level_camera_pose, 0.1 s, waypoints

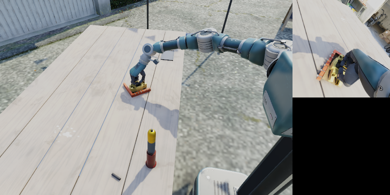R -52 739 904, 7 100 -6, -87 3 -49, 0, tips 17 35 106, 19 55 108, 7 44 68, -10 41 61, -21 40 55. Base. Camera 1538, 0 69 73, 100 1 0
R487685476507600494413503451000t500500500i500500500m500500500r500500500l500500500 B500500500

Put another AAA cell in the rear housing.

R487685476506600495413503451000t500502499i501497498r500500501l500500501
